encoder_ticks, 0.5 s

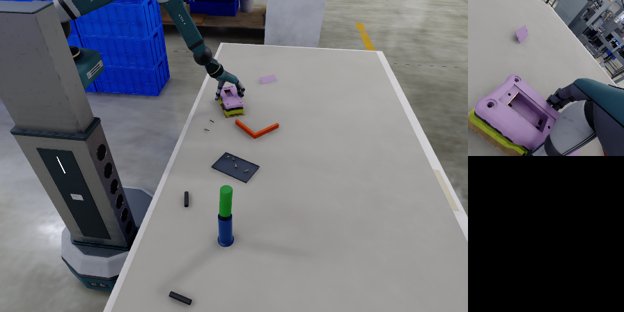R joints 66 59 96 -10 2, 322 -540 818, 1 4 -100, 38 -92 -3, 88, tips 15 -7 125, 21 97 126, 4 97 126. Torso joints 710. Base. Camera -902 -732 1551, 74 10 -66, 14 -99 0
2796,2721,3141,1931,2076,88,15,-7,125,21,97,126,4,97,126,710,0,0,2048

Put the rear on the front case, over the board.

2796,2729,3133,1930,2076,74,16,14,128,21,79,128,3,90,126,710,0,0,2048
